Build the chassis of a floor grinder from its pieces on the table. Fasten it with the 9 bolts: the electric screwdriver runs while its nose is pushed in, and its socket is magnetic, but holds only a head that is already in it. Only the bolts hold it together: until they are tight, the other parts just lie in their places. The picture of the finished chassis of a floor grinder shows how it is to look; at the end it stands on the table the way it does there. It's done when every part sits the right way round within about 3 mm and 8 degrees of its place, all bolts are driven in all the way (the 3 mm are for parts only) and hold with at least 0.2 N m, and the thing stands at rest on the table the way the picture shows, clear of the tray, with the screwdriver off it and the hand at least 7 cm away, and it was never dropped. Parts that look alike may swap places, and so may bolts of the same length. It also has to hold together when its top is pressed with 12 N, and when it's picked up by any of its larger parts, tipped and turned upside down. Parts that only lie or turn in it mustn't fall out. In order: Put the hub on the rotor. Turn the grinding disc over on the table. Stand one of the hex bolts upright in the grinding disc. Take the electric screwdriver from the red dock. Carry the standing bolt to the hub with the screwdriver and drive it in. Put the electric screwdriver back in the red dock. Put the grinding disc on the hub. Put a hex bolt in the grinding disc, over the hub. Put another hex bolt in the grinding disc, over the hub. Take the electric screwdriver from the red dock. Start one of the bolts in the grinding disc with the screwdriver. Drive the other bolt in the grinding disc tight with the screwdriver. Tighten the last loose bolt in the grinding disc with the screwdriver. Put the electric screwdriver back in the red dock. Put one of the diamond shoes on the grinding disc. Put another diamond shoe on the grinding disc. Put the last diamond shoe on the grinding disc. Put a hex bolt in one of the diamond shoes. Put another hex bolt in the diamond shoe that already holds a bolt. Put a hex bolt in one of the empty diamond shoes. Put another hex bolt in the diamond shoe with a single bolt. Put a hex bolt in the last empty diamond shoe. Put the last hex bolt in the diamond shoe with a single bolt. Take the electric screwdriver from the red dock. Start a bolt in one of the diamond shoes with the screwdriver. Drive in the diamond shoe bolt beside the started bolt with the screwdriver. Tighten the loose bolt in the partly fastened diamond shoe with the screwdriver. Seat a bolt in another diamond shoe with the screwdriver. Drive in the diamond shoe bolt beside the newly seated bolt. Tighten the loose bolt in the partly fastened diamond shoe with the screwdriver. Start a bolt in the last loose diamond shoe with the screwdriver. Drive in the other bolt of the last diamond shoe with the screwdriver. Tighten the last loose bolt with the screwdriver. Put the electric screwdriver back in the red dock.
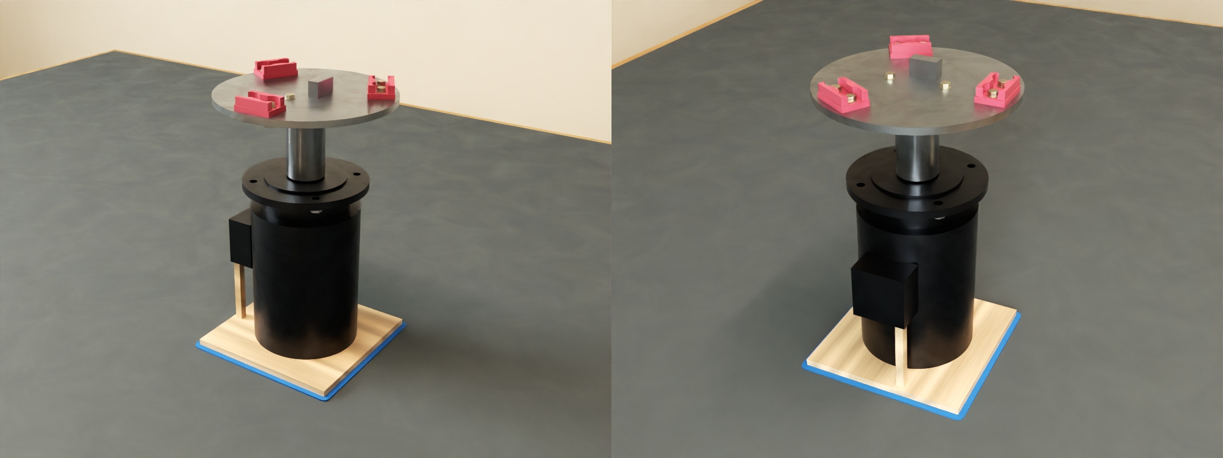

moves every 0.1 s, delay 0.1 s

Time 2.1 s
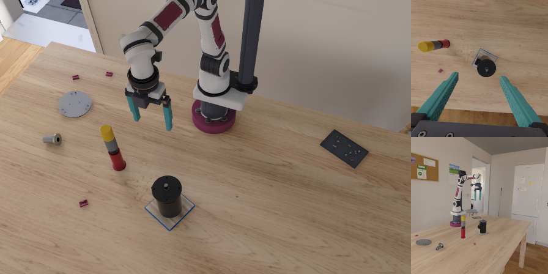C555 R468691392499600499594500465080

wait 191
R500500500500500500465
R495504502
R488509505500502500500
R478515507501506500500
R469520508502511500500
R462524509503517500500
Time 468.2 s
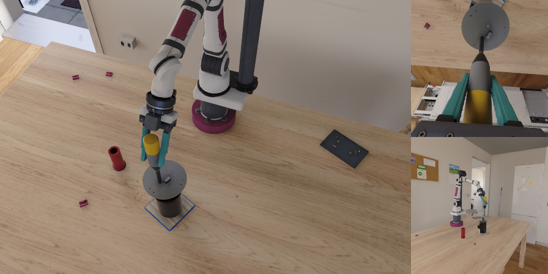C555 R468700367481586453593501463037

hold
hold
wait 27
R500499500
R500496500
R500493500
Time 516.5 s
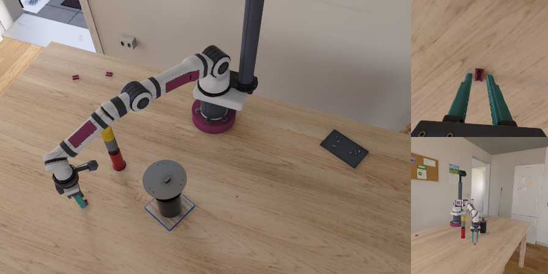C555 R400778378499600500541501409027

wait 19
R500503500
R500507500
R500509501
R499509500
R500507500
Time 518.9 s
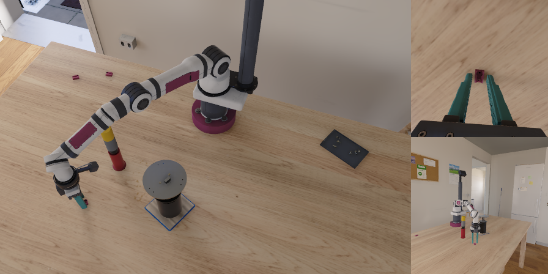C555 R400780378499600500542501409027

hold
R500501500
hold
hold
R500500500500500500473
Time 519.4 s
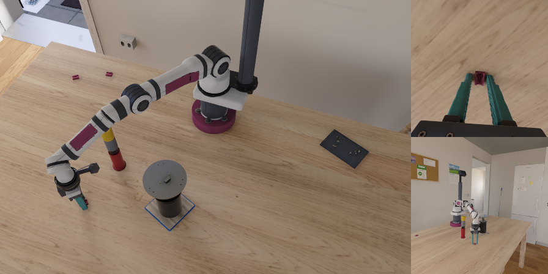C555 R400782378499600500542501409027

hold
hold
hold
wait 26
R500499500
R500497500
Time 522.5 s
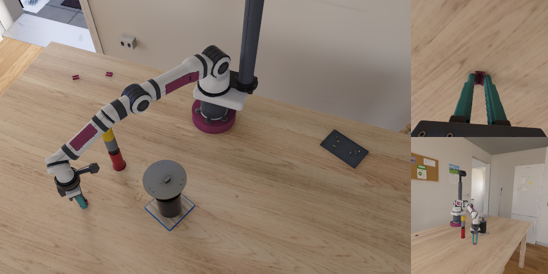C555 R400782378499600500542501409017

R500493500
R501488500
R504481499501502500500
R513472497502507499500
R522466495502513498500
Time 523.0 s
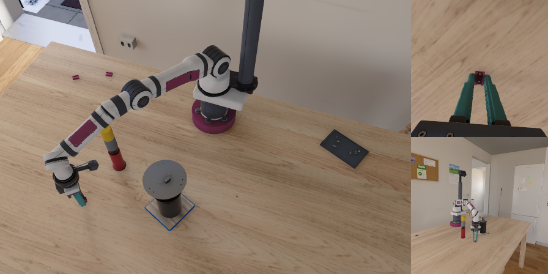C555 R402773377499600501537501407017

R529464492502518498500
R533464491503520498500
R535464491503520498500
R535464491501520499500
R536464490501521500500
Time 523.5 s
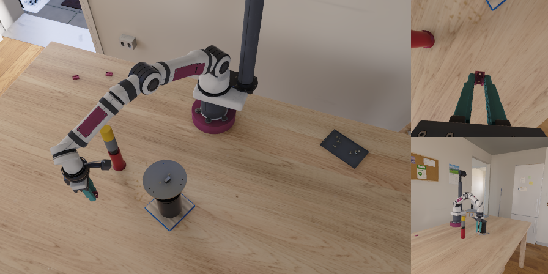C555 R417756374501600504508504400017

R536464490500521500500
R535465489500521500500
R535465489499521500500
R536465489498521501500
R537466490498521501500
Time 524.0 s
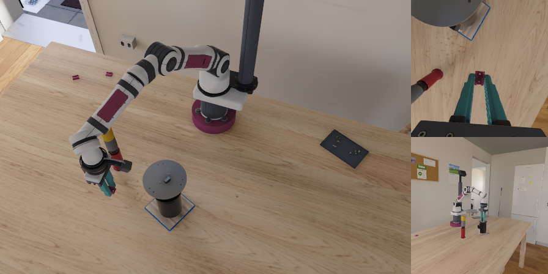C555 R435738368500600503470503405017

R539469491498520501500
R542474493498520501500
R544484496499519500500
R540495498500517498500
R532506500501512498500
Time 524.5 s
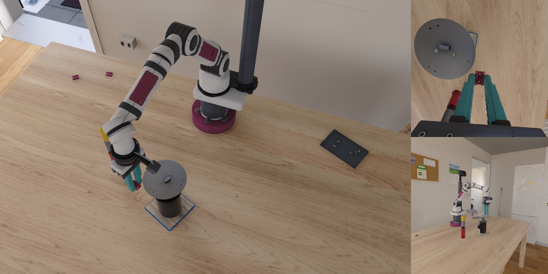C555 R456725365498600500439498421017

R521513502501508498500
R510515502
R504512500
R501506500
R500502500
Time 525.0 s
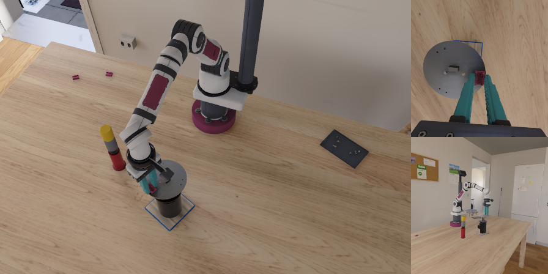C555 R464731366500600501431501427017

hold
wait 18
R500501500
R500503500500500501500
R500504500
R501504500
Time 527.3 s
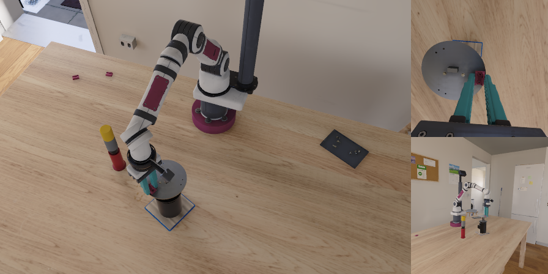C555 R464732366499600501431500427017

R501503500
R500502500
hold
hold
hold
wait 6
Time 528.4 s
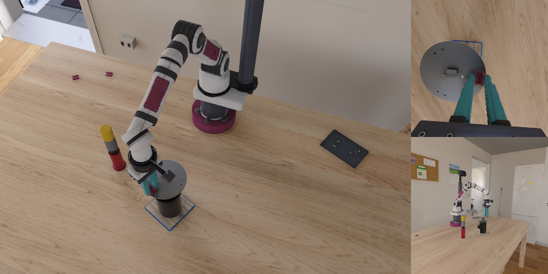C555 R464733366499600501431500427017

hold
hold
hold
hold
hold
hold
hold
hold
hold
hold
hold
R500500500500500500515
R500500500500500500508
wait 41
R500498501
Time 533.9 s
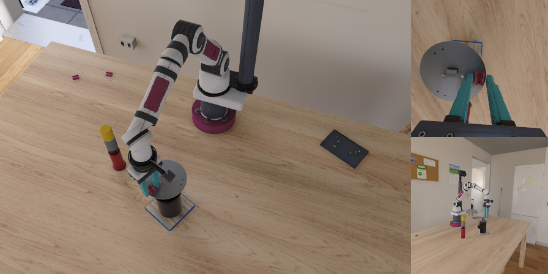C555 R464733366499600501431500427025

R499493501
R497487502500499500500
R490484506501495501500
R475487514501488502500
R463491522501482503500
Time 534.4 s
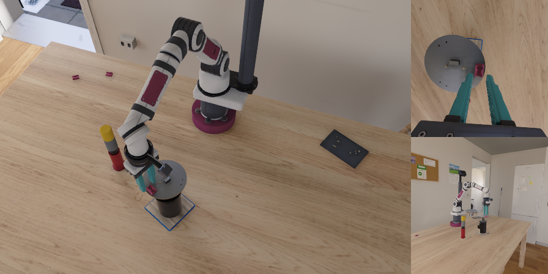C555 R461727367498600501435500424025

R456496527501480503500
R454499529501480503505
R453502529501481503500
R454503529502482503500
R455504530501485502497
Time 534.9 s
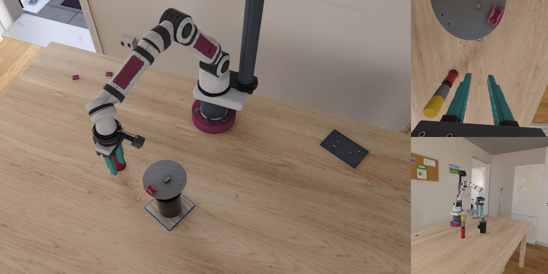C555 R435726383493600500469498405030

R455506532501488502500
R457508533500491501500
R461509535500493500500
R465511539501495500500
R470513543502497499500
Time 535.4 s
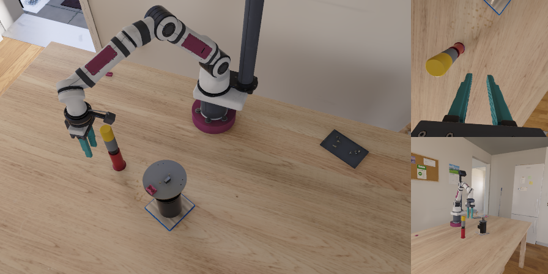C555 R414731400494600499484498401027

R477514547502499498500
R483515549502500497500
R489516551503500497500
R492516552503500497500
R494516552503501496500
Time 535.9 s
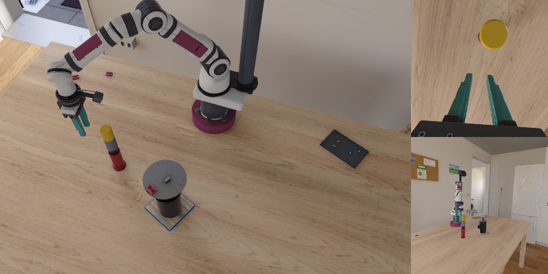C555 R405737423499600501486501401027

R495516552502502496500
R496516552502502496500
R496516552501501497500
R497516552501501497500
R497516552501502498500
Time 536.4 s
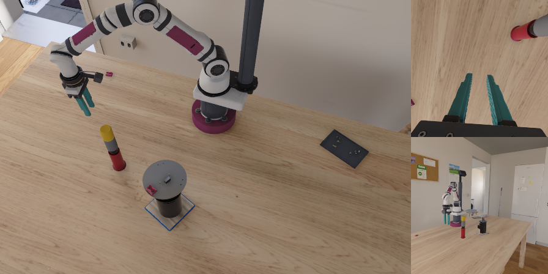C555 R402746453506600502484503401027

R497516552
R498516552501501499500
R498516552501501499500
R498516553
R499516553501501500500
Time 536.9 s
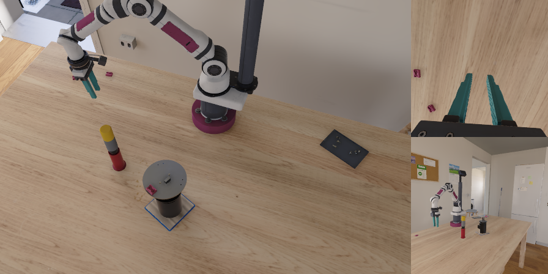C555 R401754477508600502482503402027

R500516552501501501500
R499516552501501502500
R498516552501501502500
R497517553500501503500
R497518552500501504500
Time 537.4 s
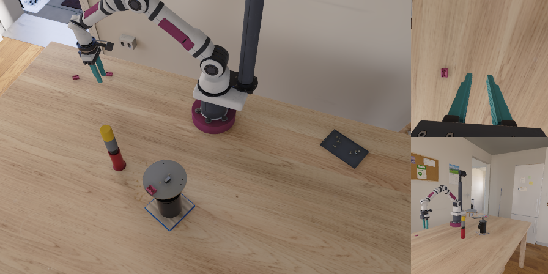C555 R400763507505600501480502402027

R497518549501501504500
R498518543501501504500
R499519534501501503500
R499519523501501503500
R499518511
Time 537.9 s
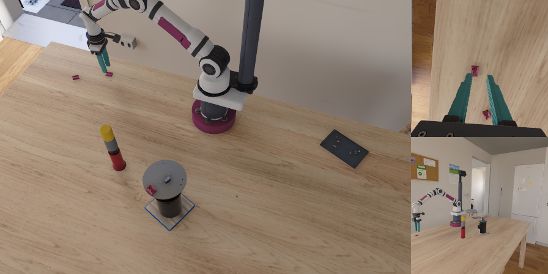C555 R399772527500600500479500402027

R499513504
hold
R500502500
hold
hold
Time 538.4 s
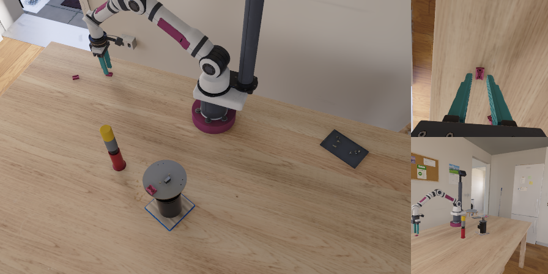C555 R399776528499600501478501402027

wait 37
R499501500
R499505500500498500500
R500508500
R500509500
R500509500
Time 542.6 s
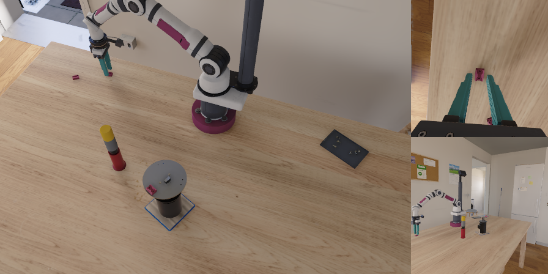C555 R398778528499600501480501402027

R499508500
R499506500
R500504500
R500503500
hold
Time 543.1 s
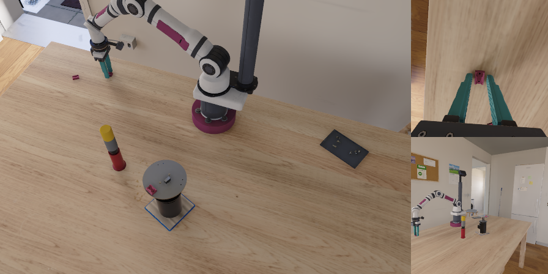C555 R398782528499600501480501402027

hold
R500500500500500500473
hold
hold
hold
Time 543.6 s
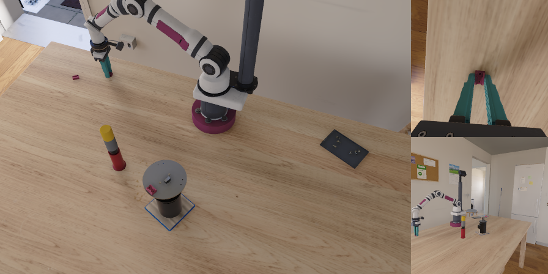C555 R398782528499600501480501402018

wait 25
R500498500
R500496500
R501489498
R503483495500499499500
R508478483500498496500
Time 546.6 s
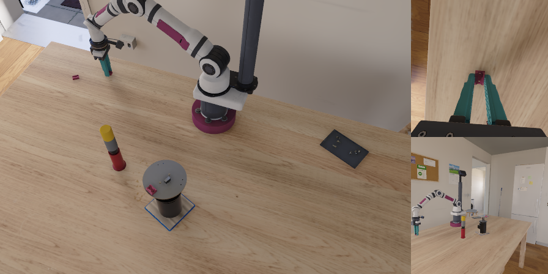C555 R399778527499600501481501402017

R515477470500498493500
R520478460501497492500
R522480455501497492500
R523481453500497493500
R524481453499497494500
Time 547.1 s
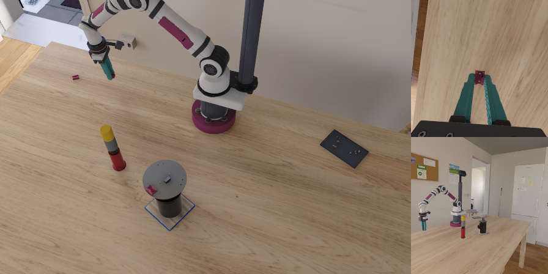C555 R409766507510599504486505401017

R524481453499497494500
R523481452499497495500
R522482452500497496500
R522482452500497496500
R523481453499497496500
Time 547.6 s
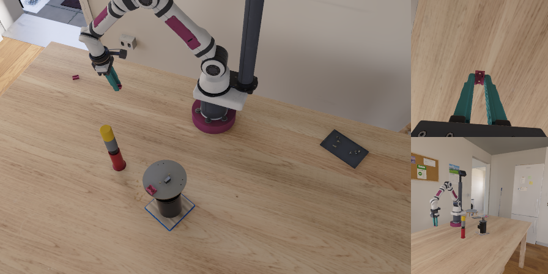C555 R420758485515599506492507401017

R523481453499497497500
R524482452500496498500
R523483452500496498500
R523483452499496499500
R523483453499496499500
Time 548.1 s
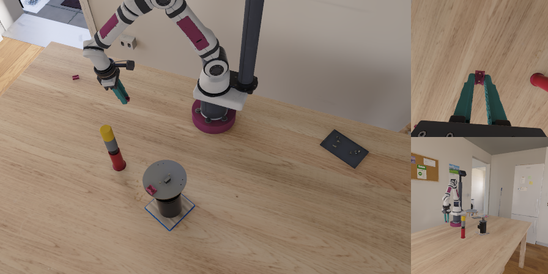C555 R433747458517598509500509400017

R523483453499496500500
R522483452498495500500
R523483452498495501500
R523482453497496501500
R524482453496496501500
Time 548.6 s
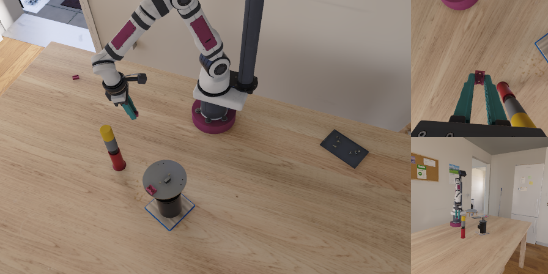C555 R444739437514598510507509401017

R524482453496495501500
R524483453496495502500
R525484452496495503500
R524485451496494503500
R523486450495494503500
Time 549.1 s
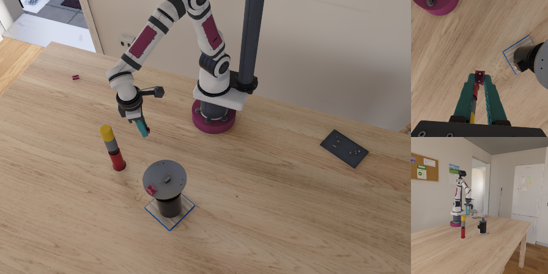C555 R456730412508599506516505401017

R522490452496494504500
R522493454496493505500
R519500461497494504500
R515506470497495503500
R509512482
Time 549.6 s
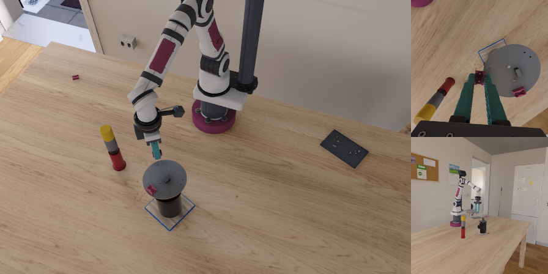C555 R468727389499600502528503404017

R504513493
R501510498
hold
hold
hold
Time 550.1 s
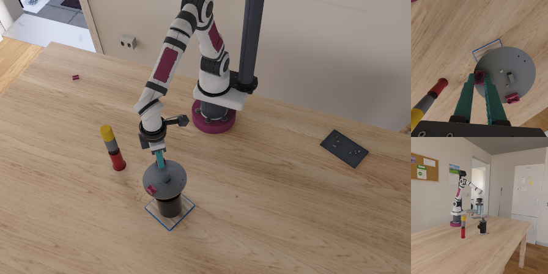C555 R469731387499600501528501404017

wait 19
R500501500
R500503500499500500500
R499504499
R499503499
hold
hold
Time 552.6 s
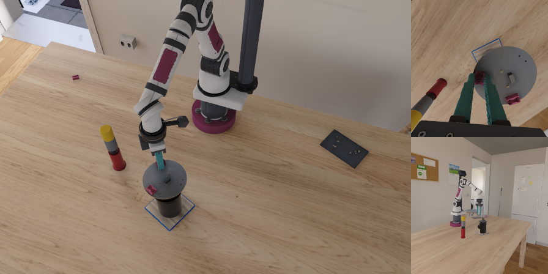C555 R469733387499600500528500404017

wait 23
R500501501500500499500
R499501501500501499500
R499501500
hold
hold
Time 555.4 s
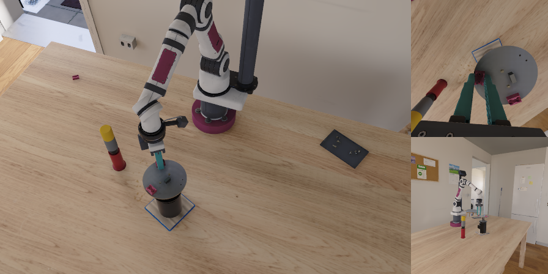C555 R469733387500600500527500404017

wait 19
R500501500500500500515
R500501500500500500508
hold
hold
hold
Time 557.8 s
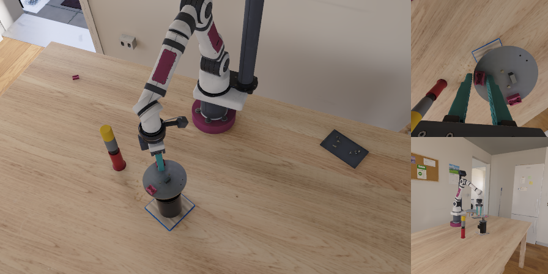C555 R469733387500600500528500404025

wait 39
R500499500
R500497500
R499493500
R497488501500499500500
R487485502499497501500
R472487504498493503500
